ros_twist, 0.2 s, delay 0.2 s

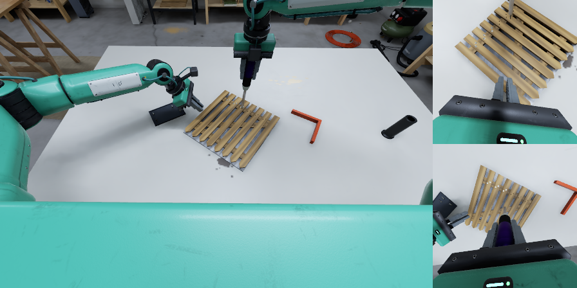R 619 -101 242, 0 0 -100, -2 -100 0, 29. L 619 73 85, 5 -56 -83, -99 6 -10, 7. Base. Camera 125 1 609, 52 0 -86, 1 -100 0

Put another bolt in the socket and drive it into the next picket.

right_twist: {linear: {x: 0.067, y: -0.082, z: -0.043}, angular: {x: 0.00, y: -0.01, z: -1.09}}
right_gripper: {position: 0.000}
left_twist: {linear: {x: 0.086, y: 0.151, z: -0.044}, angular: {x: 0.91, y: -0.12, z: -0.83}}
left_gripper: {position: 0.009}
cmd_vel: {linear: {x: 0.000, y: 0.000}, angular: {z: 0.00}}
